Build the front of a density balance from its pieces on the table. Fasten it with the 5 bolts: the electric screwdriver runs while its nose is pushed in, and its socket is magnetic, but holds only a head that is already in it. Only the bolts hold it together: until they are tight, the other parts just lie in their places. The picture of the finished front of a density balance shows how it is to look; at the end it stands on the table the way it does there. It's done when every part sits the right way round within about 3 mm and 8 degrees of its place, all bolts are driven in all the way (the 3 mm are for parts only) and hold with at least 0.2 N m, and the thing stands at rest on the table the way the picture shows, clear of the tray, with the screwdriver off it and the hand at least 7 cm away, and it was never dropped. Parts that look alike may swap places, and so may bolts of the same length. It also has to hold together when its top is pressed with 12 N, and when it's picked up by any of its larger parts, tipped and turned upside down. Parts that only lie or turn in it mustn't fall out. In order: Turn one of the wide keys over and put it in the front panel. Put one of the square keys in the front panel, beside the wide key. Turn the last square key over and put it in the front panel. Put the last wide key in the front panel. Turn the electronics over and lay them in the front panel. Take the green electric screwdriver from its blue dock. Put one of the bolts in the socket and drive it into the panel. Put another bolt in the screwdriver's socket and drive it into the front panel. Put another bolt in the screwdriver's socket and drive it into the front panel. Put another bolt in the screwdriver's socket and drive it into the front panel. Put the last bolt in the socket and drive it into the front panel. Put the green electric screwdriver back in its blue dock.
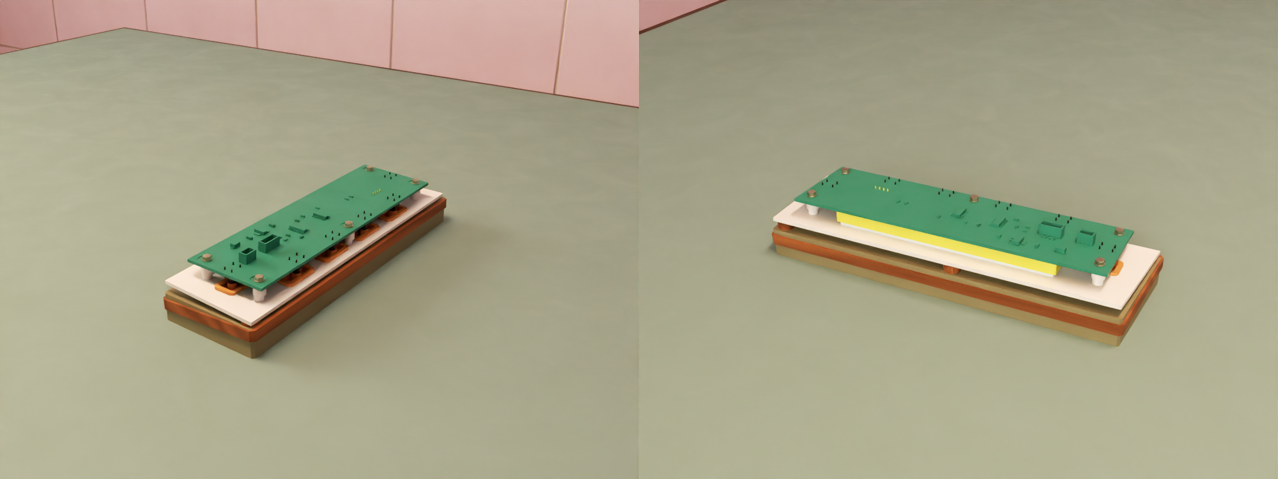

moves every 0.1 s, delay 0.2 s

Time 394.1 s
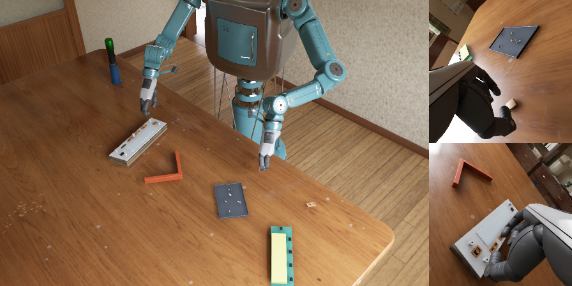C540 R437738588500600500467500406019t517523606i517571608m506544574e442714679 L544755527500600500519500598013t518473607i517433608m506457574e608702594

L500506500
L500503500
hold
hold
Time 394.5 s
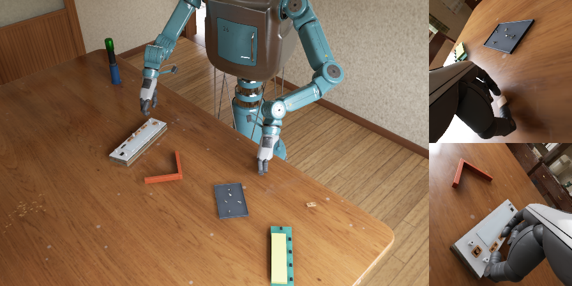C540 R437738588500600500467500406019t517523606i517571608m506544574e442714679 L543759527500600500519500598013t518473607i517433608m506457574e607703595

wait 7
L500501500
L500502500
L500503500
hold
L500502500
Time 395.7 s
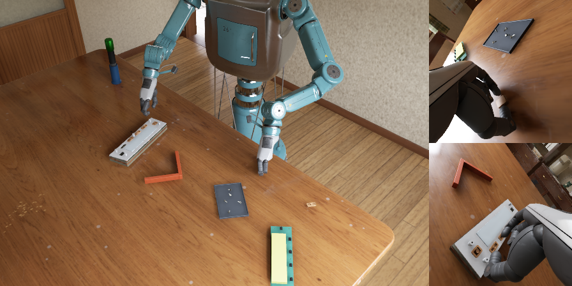C540 R437738588500600500467500406019t517523606i517571608m506544574e442714679 L543760527500600500519500598013t518473607i517433608m506457574e606703595

L500503500
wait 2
Li500499501
hold
Lt499500500
hold
Le496509506
Li499498501
hold
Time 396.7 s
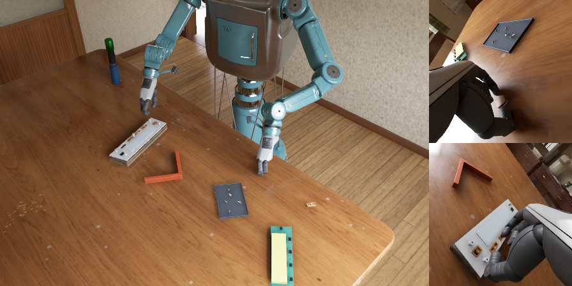C540 R437738588500600500467500406019t517523606i517571608m506544574e442714679 L543760527500600500519500598013t517473606i518433607m506457574e606704595

hold
Li500499501
L500502500t501497500i500502500
Lt501495499i501504499m500500497
hold
L500501501m500500497
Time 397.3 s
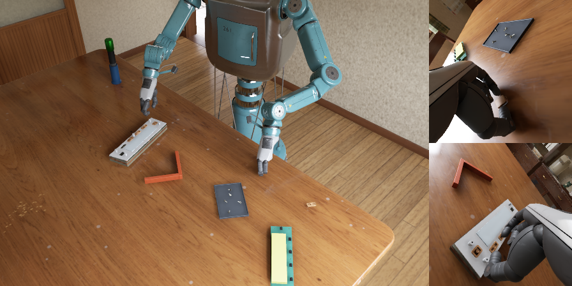C540 R437738588500600500467500406019t517523606i517571608m506544574e442714679 L543760527500600500519500598013t517473606i517434607m506457574e605706597

Lt500498500i500502500m500500497
Lt500498500i500502500m500500497
L500501500i500502500m500500497
Lt500498500i500502500m500500497
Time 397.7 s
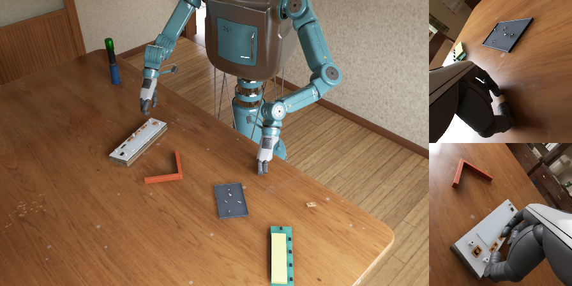C540 R437738588500600500467500406019t517523606i517571608m506544574e442714679 L543760527500600500519500598006t517468605i518437606m506457570e605706597

Lm500500497
Li500502500
Lt500498500m500499499
hold
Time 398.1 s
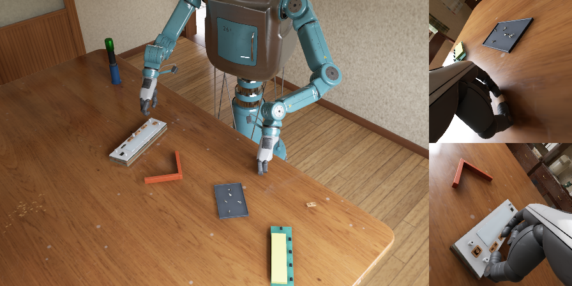C540 R437738588500600500467500406019t517523606i517571608m506544574e442714679 L543760527500600500519500598004t517467605i518439607m506456566e605706597

Lt501497499i501503499
hold
Le493513508
hold
hold
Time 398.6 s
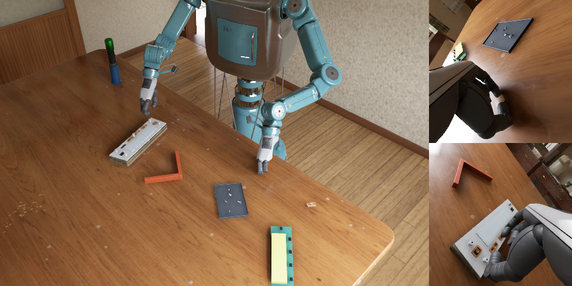C540 R437738588500600500467500406019t517523606i517571608m506544574e442714679 L543760527500600500519500598004t518466605i519439607m506456565e605706597

hold
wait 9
L500501500
L500499500
L501497500
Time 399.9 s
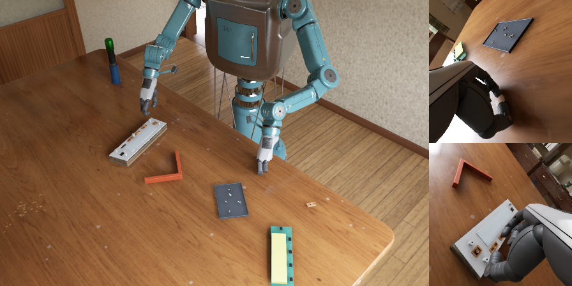C540 R437738588500600500467500406019t517523606i517571608m506544574e442714679 L543760527500600500519500598004t518466605i519439607m506456565e604709599

L501493499
L500488499
L499485500
L500480500
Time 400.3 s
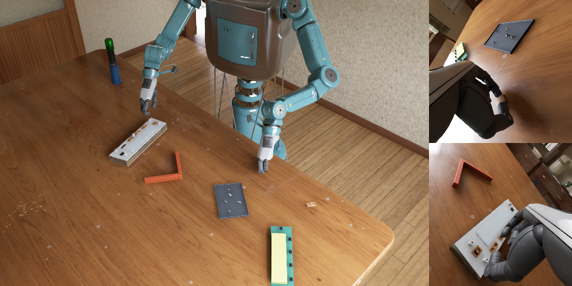C540 R437738588500600500467500406019t517523606i517571608m506544574e442714679 L543758527500600500519500598004t518466606i519439607m506456565e604709599

L500474500
L498471501501499501500
L495472504503498502500
L490476510507497503500
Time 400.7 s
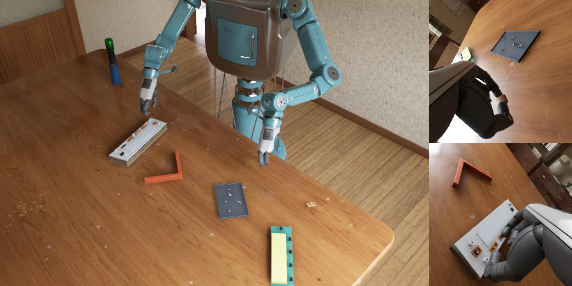C540 R437738588500600500467500406019t517523606i517571608m506544574e442714679 L543749527500600500519500598004t518466606i519439607m506456565e605706597

L484480515510496506500
L480484520512494508500
L478487523514493508500
L477488525515493509500i500503499
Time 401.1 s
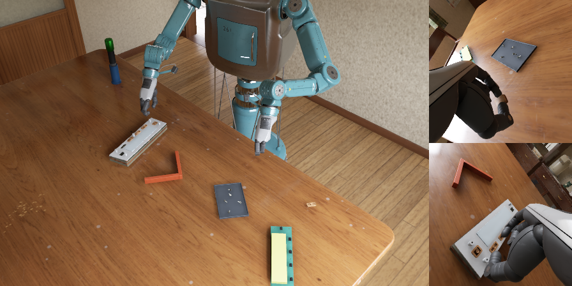C540 R437738588500600500467500406019t517523606i517571608m506544574e442714679 L538739532492599510514491599004t518466606i519439607m506456565e603704595

L477488526515493509500t500497499m500500499
L477488526514493509500
L476489526514493509500t500496499i500504499m500500498
R502496503494500497500 L476489526515493509500e486504500
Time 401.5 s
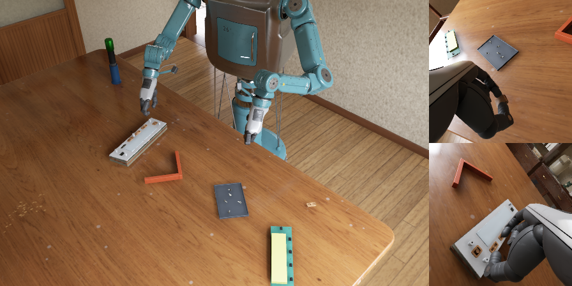C540 R437738588500600500467500406019t517523606i517571608m506544574e442714679 L527733544477593529506471596004t518467606i518440607m506455565e597706594

R505492507487500493500 L476490526515493509500
R507490511481500490500 L476490525514493509500
R509487512477501488500 L477490525514494510500
R511486513475502485500 L479492523515494510500
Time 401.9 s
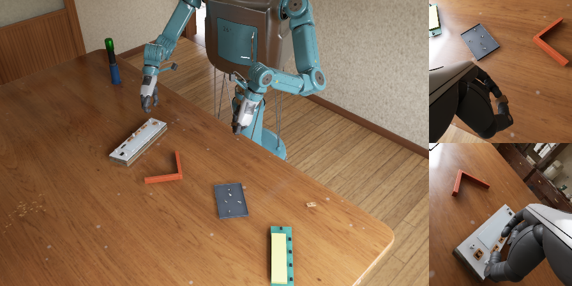C540 R438736589505599491467493406019t517523606i517571608m506544574e442717683 L517729554463583543502455589004t518466606i518440607m506455563e591708594

R513486514474502483500 L481493520515493509500
R512486514475502482500 L482493520515493509500
R512486514477502480500 L482493522514493509500
R513486513479500478500 L481492523514493509500e495508508
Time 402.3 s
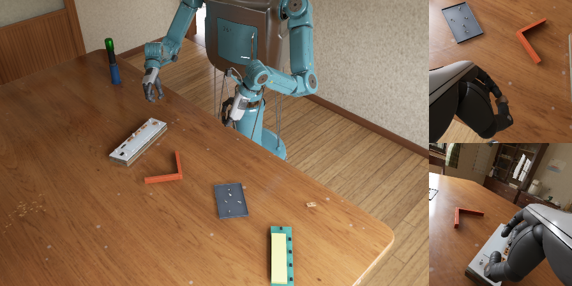C540 R444729594527584453459466415019t517523606i517571608m506544574e446726700 L506724565445563555501435576004t518466606i518440607m506456563e584712597

R515485513481498476500 L479490525514493509500e497506507
R515484513483495475500 L478490526515493509500
R515484513485492475500 L478490527515493509500
R514484513488489475500e490496516 L476490527514493510500
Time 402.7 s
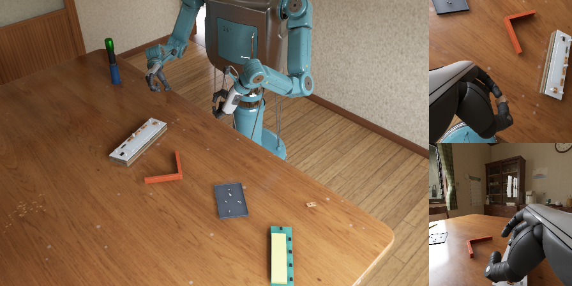C540 R451721599551554433447459426019t517523606i517571608m506544574e453731714 L497719576432543559504421561004t518466606i518440607m506456563e581715601

R515484512489486476500 L476490527514493510500
R517485508489485480500 L476490526515493509500e488512518
R518487503491487483500 L477491525514494509500e495508513
R521490496493490489500 L480492523512494508500e501506509
